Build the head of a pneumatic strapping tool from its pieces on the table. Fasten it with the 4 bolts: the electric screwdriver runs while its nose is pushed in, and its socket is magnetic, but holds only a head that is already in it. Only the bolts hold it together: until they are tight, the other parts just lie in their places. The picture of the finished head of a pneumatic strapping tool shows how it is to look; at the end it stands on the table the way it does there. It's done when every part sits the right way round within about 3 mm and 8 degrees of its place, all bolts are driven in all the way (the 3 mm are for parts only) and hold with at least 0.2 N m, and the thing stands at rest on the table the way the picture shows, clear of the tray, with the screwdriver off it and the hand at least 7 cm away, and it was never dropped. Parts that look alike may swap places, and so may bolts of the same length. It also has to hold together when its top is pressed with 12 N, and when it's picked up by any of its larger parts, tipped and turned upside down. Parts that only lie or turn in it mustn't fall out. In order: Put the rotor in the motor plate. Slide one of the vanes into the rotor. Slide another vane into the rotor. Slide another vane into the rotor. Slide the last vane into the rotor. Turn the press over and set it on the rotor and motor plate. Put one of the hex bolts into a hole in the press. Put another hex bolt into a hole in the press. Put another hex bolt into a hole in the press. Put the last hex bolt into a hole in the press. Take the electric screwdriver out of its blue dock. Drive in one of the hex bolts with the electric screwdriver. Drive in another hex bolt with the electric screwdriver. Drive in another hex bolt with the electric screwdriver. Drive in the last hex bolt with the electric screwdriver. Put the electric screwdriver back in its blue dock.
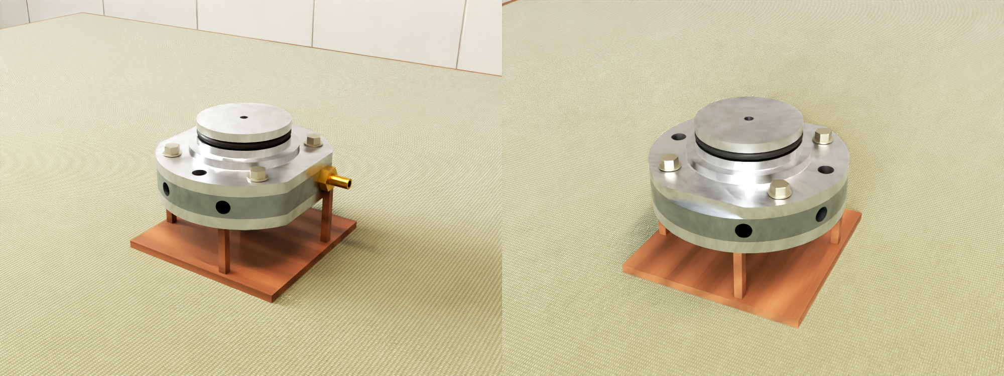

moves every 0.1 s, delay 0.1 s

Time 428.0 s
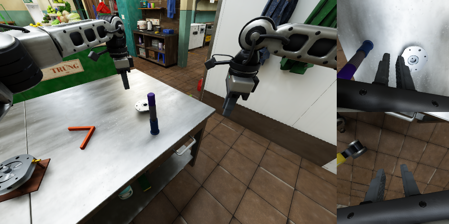C540 R549567328500600500530500595028e604520289 L456567370500600500459500591013e427519301 E500540

R501500499500501500500 L502500500 B500500418
R499500500 L498500500 B500500420
R498500501500499500500 L496500499 B500500423
R496500502 L494500499500499500500 B500500427
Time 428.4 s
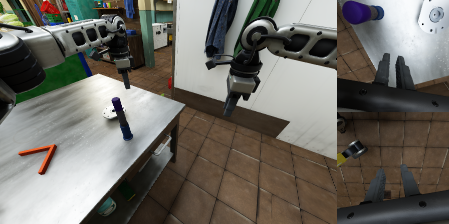C540 R549567328500600499531501595028e605520288 L456567370500600499459500591013e428519301 E500540

R494500502500499500500 L492500498500498500500 B500500431
R493500503500498500500 L491500497 B500500436
R492500503500498500500 L489500496501498500500 B500500442
R491500504500498500500 L487500496501497500500 B500500449
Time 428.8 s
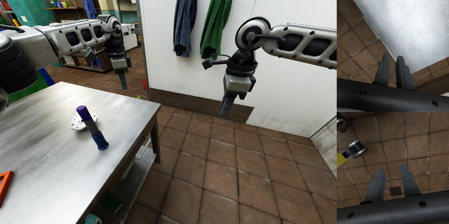C540 R547567329499600499529501596028e604520289 L453567369500600500458500591013e425519301 E500540

R489500504500497500500e491495506 L485500495500497500500e486495495 B500500455
R488500505500496500500 L484500495500497500500 B500500463
R488499505500497500500 L484500494500497500500 B500500471
R486500505500497500500 L482500493500497500500 B500500479
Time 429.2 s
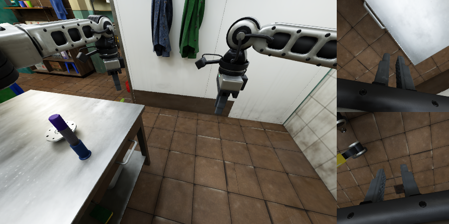C540 R542567331499600499524501597028e600519290 L445567366499600500453500588013e419518299 E500540

R485500505500496499500 L481500493500496500500 B500500487
R485500504500496500500 L481500493500496500500
R486500504500497500500 L482500492500497500500
R489500503500497500500 L486500494500497500500
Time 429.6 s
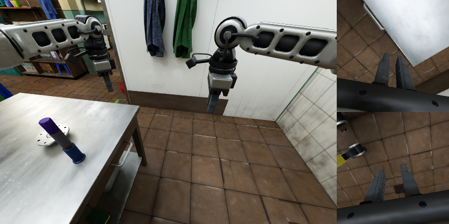C540 R536567333500600499519501598028e596518293 L438567364499600500449499586013e414517297 E500540

R494500502 L492500497
R498500501
L500500499
hold
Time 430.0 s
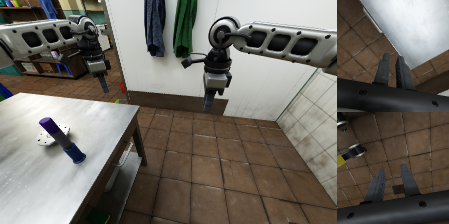C540 R534567334500600499517501599028e594518295 L435567362499600500447499585013e410517295 E500540

hold
R500500500
hold
L500500500
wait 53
L499500500
L494498498
L487495496500499500500
L476491493500498500500
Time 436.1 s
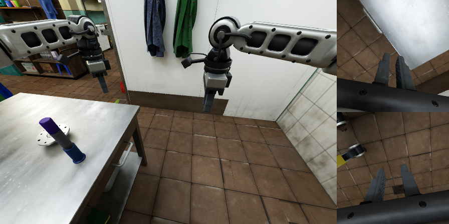C540 R534567334500600499517501598028e594518295 L434567362499600500447500585013e409517294 E500540

L466489490500497500500
L458488488500496500500
L453488486500496500500
L452493485500496500500
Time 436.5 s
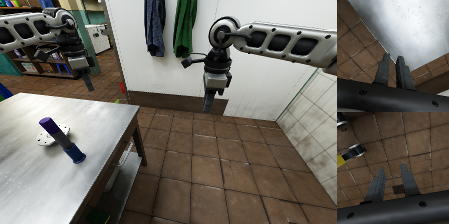C540 R534567334500600499517501598028e594518295 L421562358499600500443499582013e401516289 E500540

L451498485500496500500
L450501486499496500500
L450504487499495500503
L454509488500495500500
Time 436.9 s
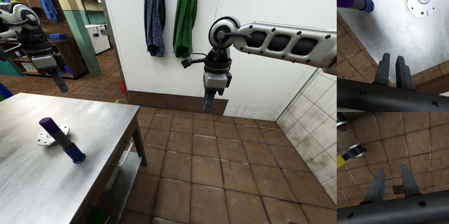C540 R534567334500600499517501598028e594518295 L397561351500600500438500578013e390518279 E500540

L460516489500496500509
L467527491500496500500
L474537493500496501509
L479545494500496501500e493514493
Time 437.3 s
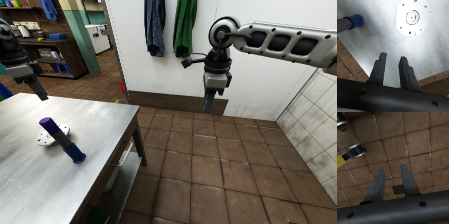C540 R534567334500600499517501598028e594518295 L382568347500600500433500575024e386521275 E500540

L482548494500496500510
L482547494500496500500
L481547495500496500508
L482547496500496500500
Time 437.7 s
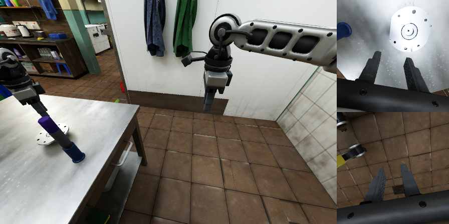C540 R534566334500600499517501599028e594518295 L373586344500600500429500570043e384527273 E500540

L485545497500496500503
L489538497500496500500
L493530498501497500500
L496519499501498500500
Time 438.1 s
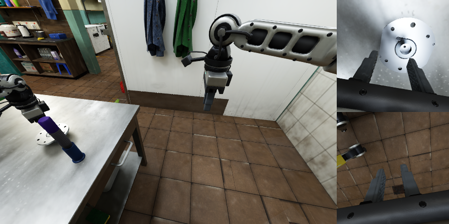C540 R534566334500600499517501599028e594518295 L366607342500600499424501565054e385536275 E500540

L499510499
L500503500500499500500
L500501500
hold
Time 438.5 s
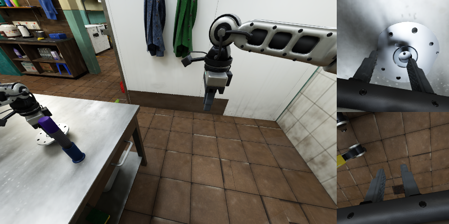C540 R534566334500600499517501598028e594518295 L366611342500600500423500564054e385538275 E500540

hold
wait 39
L501501499
L501503498
L501505498
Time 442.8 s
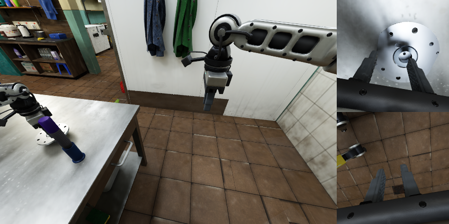C540 R534566334500600499517501598028e594518295 L366611342500600500423500564054e385538275 E500540

L501505498
L501505498500501501500
L501505498
L502505498500500500500
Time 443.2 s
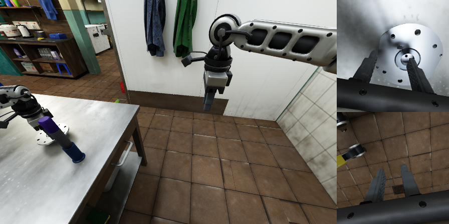C540 R534566334500600499517501598028e594518295 L366614341500600500424500564054e385538274 E500540

L501505499
L501505500
L501505501
L501505500
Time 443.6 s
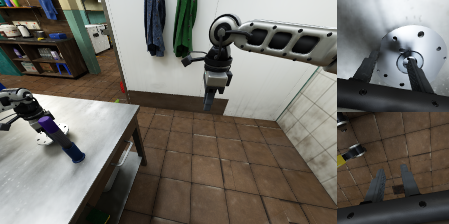C540 R534566334500600499517501598028e594518295 L367616341500600500424500564054e385539274 E500540

L500505500
hold
L500502500
L500501500
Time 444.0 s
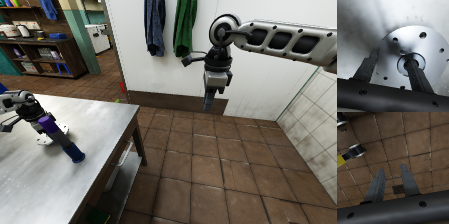C540 R534566334500600499517501598028e594518295 L367618341500600500423500564054e385540275 E500540

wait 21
L500501500500500500460
L500501500500500500460
L500501500500500500460
L500501500500500500460
